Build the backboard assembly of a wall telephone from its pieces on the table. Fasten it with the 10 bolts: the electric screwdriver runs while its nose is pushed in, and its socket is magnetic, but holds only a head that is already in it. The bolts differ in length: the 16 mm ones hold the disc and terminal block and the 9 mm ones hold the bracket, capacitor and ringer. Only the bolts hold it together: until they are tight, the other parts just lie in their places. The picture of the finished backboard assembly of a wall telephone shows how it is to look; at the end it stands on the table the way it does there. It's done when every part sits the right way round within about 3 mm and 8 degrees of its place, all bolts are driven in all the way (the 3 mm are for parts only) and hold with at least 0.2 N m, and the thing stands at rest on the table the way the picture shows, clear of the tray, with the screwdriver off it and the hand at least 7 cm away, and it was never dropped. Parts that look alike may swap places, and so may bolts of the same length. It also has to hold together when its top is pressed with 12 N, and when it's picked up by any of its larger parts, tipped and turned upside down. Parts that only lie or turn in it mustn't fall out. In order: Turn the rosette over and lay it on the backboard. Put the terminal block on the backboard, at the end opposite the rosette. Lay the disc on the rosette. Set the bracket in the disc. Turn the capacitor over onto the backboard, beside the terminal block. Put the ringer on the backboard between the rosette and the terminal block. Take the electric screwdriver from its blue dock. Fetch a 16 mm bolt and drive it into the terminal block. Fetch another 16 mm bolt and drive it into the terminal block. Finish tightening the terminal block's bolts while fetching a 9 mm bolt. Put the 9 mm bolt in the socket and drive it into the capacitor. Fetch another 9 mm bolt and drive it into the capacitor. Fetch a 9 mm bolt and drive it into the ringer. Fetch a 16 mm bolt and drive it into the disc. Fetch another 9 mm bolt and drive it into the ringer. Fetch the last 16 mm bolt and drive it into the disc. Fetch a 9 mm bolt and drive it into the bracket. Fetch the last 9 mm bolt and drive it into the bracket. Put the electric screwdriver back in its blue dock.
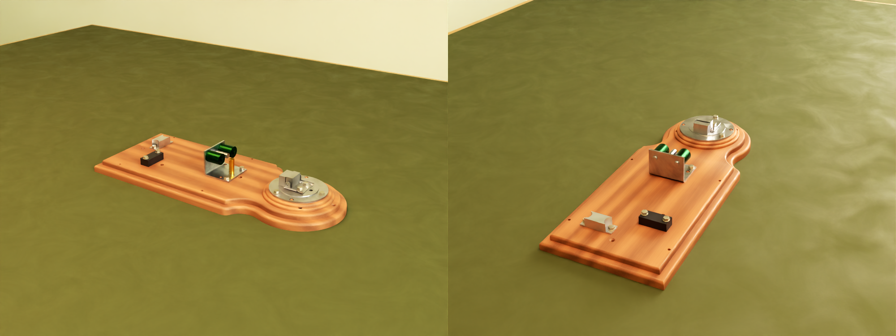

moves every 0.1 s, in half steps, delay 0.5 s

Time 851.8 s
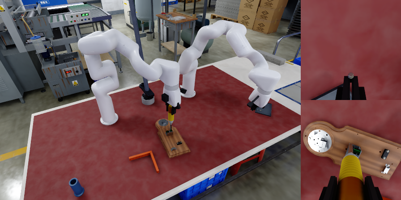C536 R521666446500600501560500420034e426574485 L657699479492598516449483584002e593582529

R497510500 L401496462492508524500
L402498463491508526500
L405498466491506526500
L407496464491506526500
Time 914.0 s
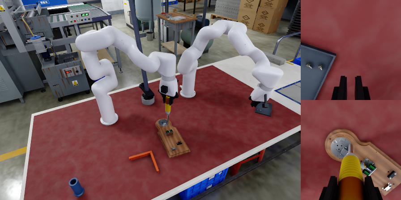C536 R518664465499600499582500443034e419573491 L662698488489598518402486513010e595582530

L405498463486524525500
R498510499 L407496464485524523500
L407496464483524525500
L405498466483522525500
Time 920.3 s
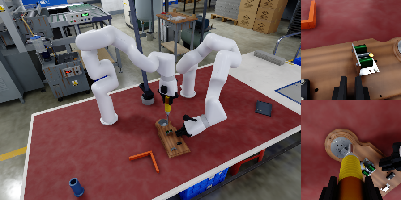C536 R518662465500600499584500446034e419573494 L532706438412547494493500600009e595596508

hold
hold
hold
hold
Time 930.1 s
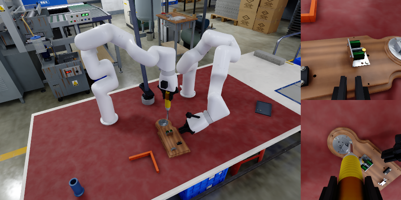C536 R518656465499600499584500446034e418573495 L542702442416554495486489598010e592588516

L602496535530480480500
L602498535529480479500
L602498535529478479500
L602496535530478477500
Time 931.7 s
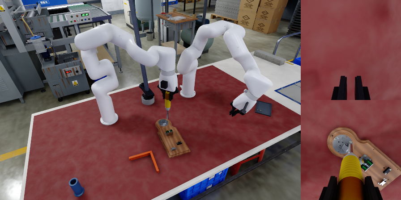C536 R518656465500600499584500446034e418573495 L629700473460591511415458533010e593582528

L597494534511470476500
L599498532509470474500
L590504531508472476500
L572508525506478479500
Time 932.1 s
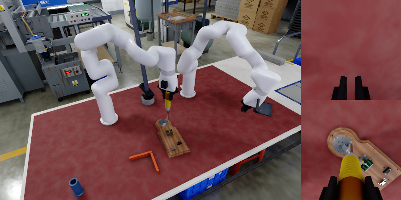C536 R518656465500600499584500446034e418573495 L652699481474595515404473508010e596584527

L546518515504486485500
L521524506
L506522502502498497500
L502512501501500498500
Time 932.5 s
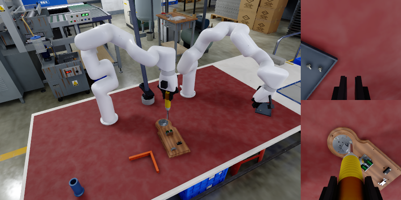C536 R518656465500600499584500446034e418573495 L673698488488598518402491484010e601587525

L500502500
hold
hold
hold
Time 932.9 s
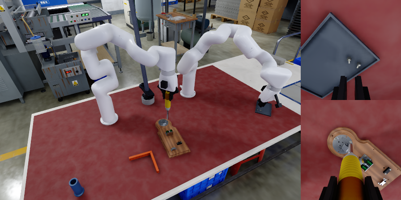C536 R518656465500600499584500446034e418573495 L682702491494598520403499475010e604590523

hold
hold
hold
hold
hold
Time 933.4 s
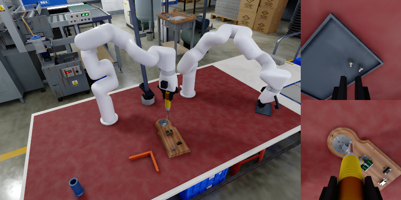C536 R518656465500600499584500446034e418573495 L682703491495598520403500475010e604590523

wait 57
L500500500500500500505
L500502497494500498500
L501504496488500496500
L503506492479498494500
L501508488470498493505
L503508487466500492505
L503510487464500491505
L504508485464498491500
L503508490466498492497
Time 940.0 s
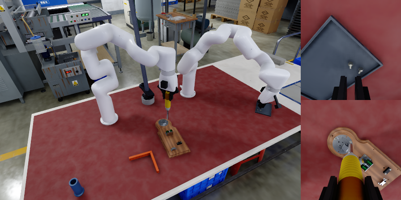C536 R518656465500600499584500446034e418573495 L682704491497599514403500475010e603589525

L504506491473500492500
L501510496482500494500
L499510494490500497507
L500514500496498499500
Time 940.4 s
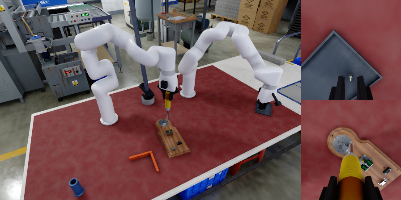C536 R518656465500600499584500446034e418573495 L682706488503599490403500474015e603586531

L500510497
L499506502500500500494
hold
hold
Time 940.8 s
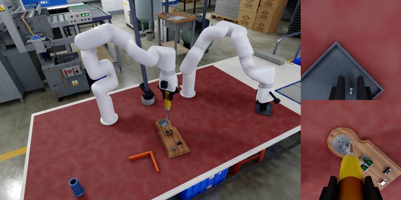C536 R518656465500600499584500446034e418573495 L683707486508596474404500474011e605586535

hold
hold
L503496500
L508492499
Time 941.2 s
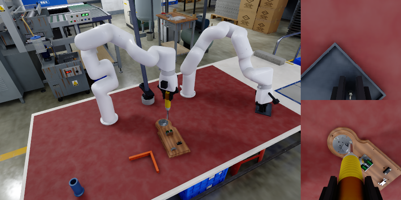C536 R518656465500600499584500446034e418573495 L683709486508596472404500473008e605586535

L516492499
L521498499
L516504499
L508506499
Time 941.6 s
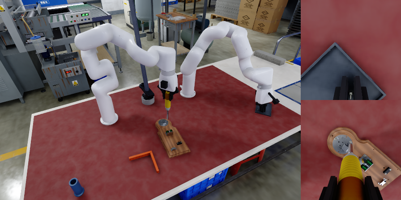C536 R518656465500600499584500446034e418573495 L683709486508596472404500473006e605586535

L503508500
L500504500500500500505
hold
hold
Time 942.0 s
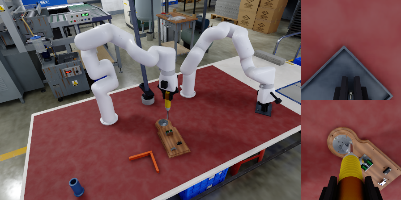C536 R518656465500600499584500446034e418573495 L687708486508596472404500473006e607587535

hold
hold
L500494500
L500484500502500501500
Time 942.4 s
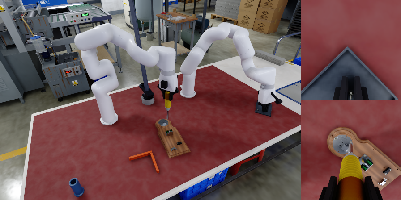C536 R518656465500600499584500446034e418573495 L687709486508596472404500473009e608588534

L500482503506500502500
L499490504512500504503
L497496510521500506500
L497492513528500506500
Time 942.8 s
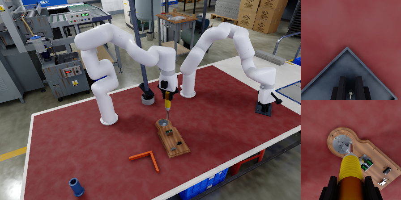C536 R518656465500600499584500446034e418573495 L687709486508596472404500473011e607588535

L495490514531500509500
L496492515534500511495
L496492515533500510500
L496490512530500507500
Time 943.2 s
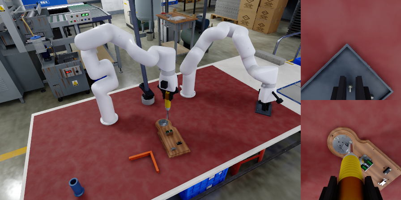C536 R518656465499600499584500446034e418573495 L687706487505598481404500473011e605587532

L497494510524500505504
L500496507515500504514
L499498504508500503500
hold
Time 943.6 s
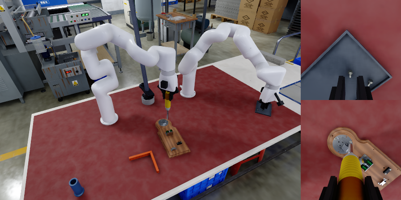C536 R518656465499600499584500446034e418573495 L686704490499600504404500473014e605589527

hold
L500502500500500500494
hold
hold
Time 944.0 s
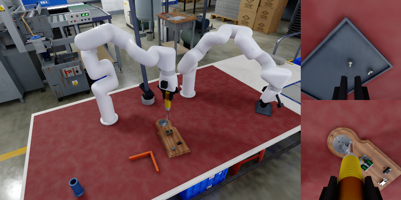C536 R518656465500600499584500446034e418573495 L685703492496599516404500473008e605591524

hold
hold
hold
hold
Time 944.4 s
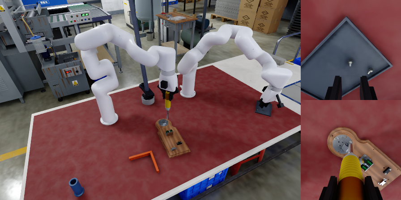C536 R518656465500600499584500446034e418573495 L685703492496599516404500473019e605591524

Le506498509
hold
hold
hold
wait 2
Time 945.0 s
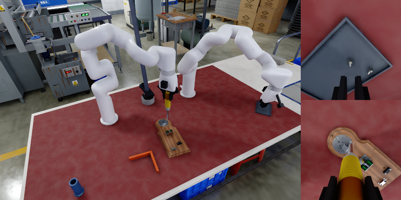C536 R518656465500600499584500446034e418573495 L685703491496599516404500473009e606591524

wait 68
L500508500
L502518501
L499524502497500500500
L500518500
L500514500
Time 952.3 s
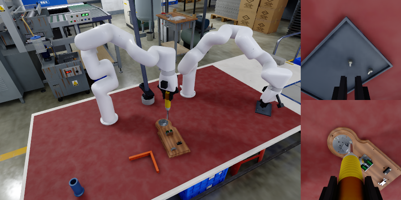C536 R518656465500600499584500446034e418573495 L685703492496599516404500473009e606591525

L498512499
L502506501
hold
hold
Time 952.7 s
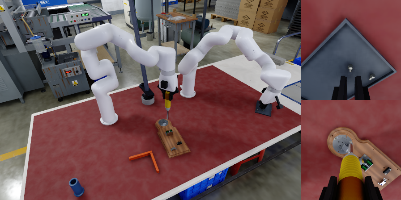C536 R518656465500600499584500446034e418573495 L686707492496599515404500473009e607592524

hold
hold
hold
hold
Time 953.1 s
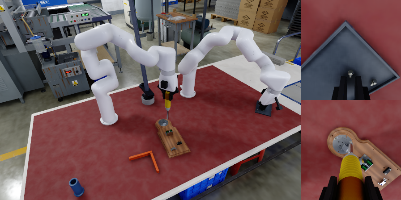C536 R518656465500600499584500446034e418573495 L686709492496599515404500473009e608593524

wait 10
L498500499
L498502499
L498506499
L500508500
L500506500
L500504500500500500490
hold
hold
hold
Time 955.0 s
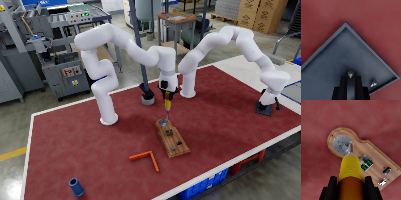C536 R518656465500600499584500446034e418573495 L685709492496599515404500473009e608593524

hold
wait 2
L497498500
hold
L500502500
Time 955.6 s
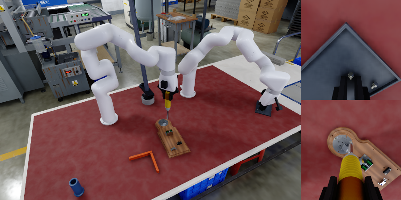C536 R518656465500600499584500446034e418573495 L686709491496599515404500473009e608593524

L500500500
L500488500
L500478500
L503474500
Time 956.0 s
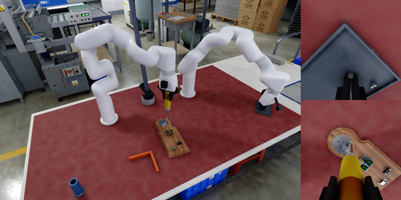C536 R518656465500600499584500446034e418573495 L685709492496599515404500473002e608593524

L500482500
L500492500
hold
hold
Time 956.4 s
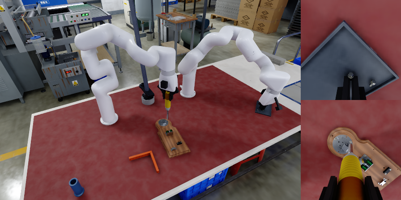C536 R518656465500600499584500446034e418573495 L685707492496599515404500473002e607592524

L500500500
hold
hold
hold
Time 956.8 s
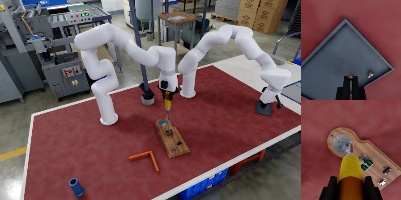C536 R518656465500600499584500446034e418573495 L685705492496599515404500473002e606591525

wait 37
R504492498 L498494499
R515482494500498500500 L492482497499502502500
R528468486500496500500 L477474490495508506500
R543456483500494500500 L447480480491516516500
R556446480500492500500 L422492473489524522500
R564442479500490500500 L410496469486528525500
R571446473501490498500 L407494470482528527500
R576458470501488498500 L403496472481526525500
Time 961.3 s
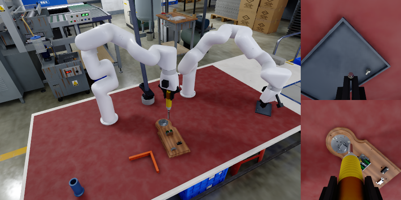C536 R521653463499600499585500447034e420573492 L683701490494599513403498476002e605589526

R578468464500488500500 L402496470479526524500
R574480466501490498500 L402494470479528524500
R563488473501490498500 L406492471476526525500
R545492477 L406492471475526523500
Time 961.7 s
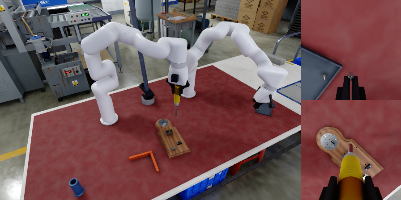C536 R535641458500600499588500453034e431574482 L665700484479598506402479497002e600585530

R529494485500496497500 L403494472473526522500
R513498493 L399492471471524521500
L404492474473522519500
R500496500 L407492474471522518500
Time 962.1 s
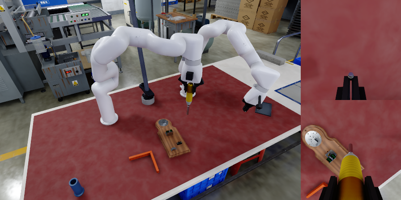C536 R550637451499600500592501461034e446581471 L643699478463593496409464521002e596582533

L403494472469522517500
L405496470467522517500
L405496470467520517500
L404494467467518517500
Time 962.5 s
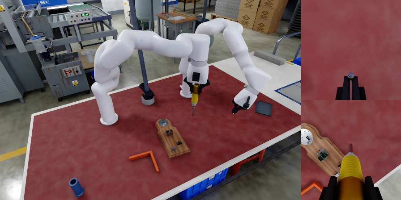C536 R554637449501600500593500463034e449583469 L622697472448584487421458545002e591579535

L405490466466518515500
L407490467465516513500
L409490468463514512500
L401494468462514514500
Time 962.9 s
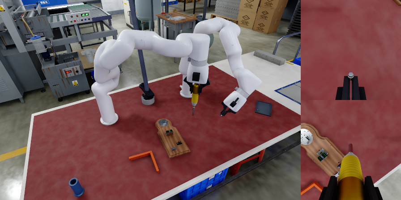C536 R554637449501600500593499463034e449583469 L601696465434572478436463567002e589578536

L400496469463514512500
L411496475466510512500
L430496479470508510500
L449498484478506506500
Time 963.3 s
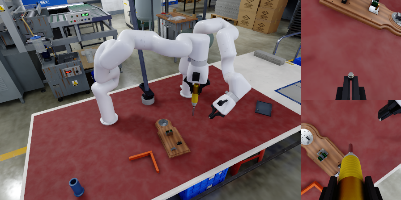C536 R554637449501600500593499463034e449583469 L580694458425558470449477583002e587578534

L468498489486502505500
L485500496
hold
L500500500
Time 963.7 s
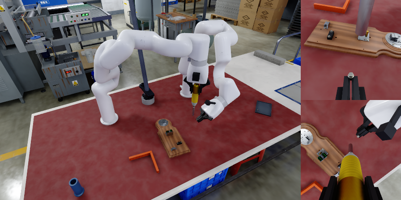C536 R554637449501600500593499463034e449583469 L561693452417543464458495591002e588580531

hold
hold
hold
hold
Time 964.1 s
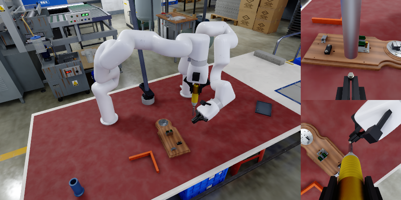C536 R554637449501600500593499463034e449583469 L557693451416539462459500591002e589580529

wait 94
R500500500
R498514499
R498526499500502500500
R497528498
R498520499
R500516500
R499514502
R500508500
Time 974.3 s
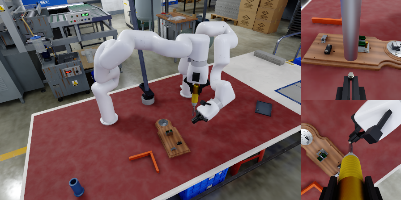C536 R554639449500600500593500462034e449583469 L557693451416539462459500591002e589580529

hold
hold
hold
hold
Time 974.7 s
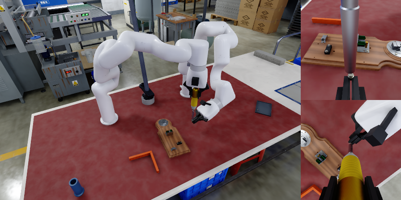C536 R553644449501600500592500462034e448583469 L557693451416539462459500591002e589580529

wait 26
R501498498502500501500
hold
R500500500
R502502501
R500506500
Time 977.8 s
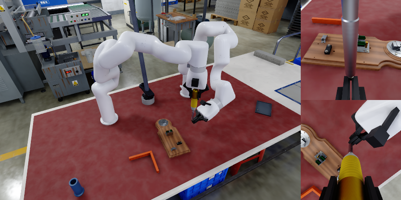C536 R553645449501600500592499462034e448583469 L557693451416539462459500591002e589580529

hold
R500500500500502500500 L500498500
R500496500500508500500
R500498500500516500500
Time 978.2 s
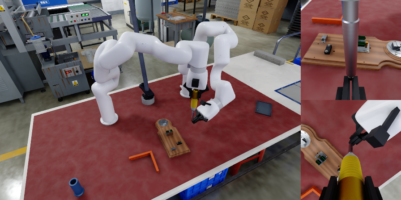C536 R554645449500600501592500462034e449583468 L557693451416539462459500591002e589580529

R500498500500518500500
R499498502500518500500
R500498500500516500500
R500498500500512500500
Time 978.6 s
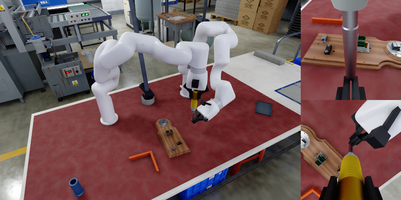C536 R554646449500600501591500459034e449583468 L557693451416539462459500591002e589580529

R500498500500508500500
hold
hold
hold
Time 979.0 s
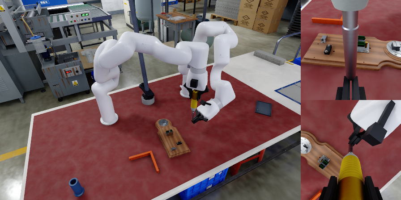C536 R553646449500600501585500447034e448583469 L557693451416539462459500591001e589580529

Re503498515
hold
hold
hold
hold
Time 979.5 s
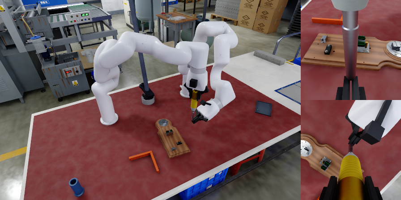C536 R553646449500600501583500445034e448583469 L557693451416539462459500591001e589580529

hold
hold
hold
hold
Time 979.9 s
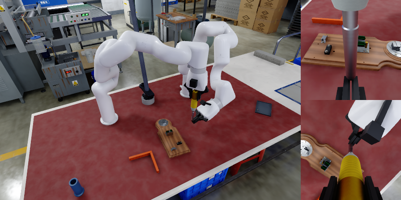C536 R553646449500600501583500445034e449583471 L557693451416539462459500591001e589580529

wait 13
L500502500498502499514
L500502500498502499504
L509500504500500500500
L526500512
L545500520
L556500522
L554500521
L543500520
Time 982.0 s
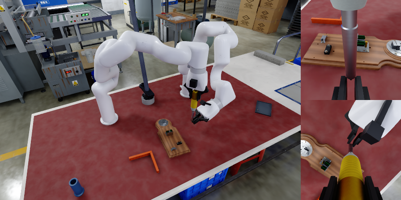C536 R553646449500600501583500445034e449583471 L557693451416539463460501591017e589580529

L526500512
L512500504
hold
hold
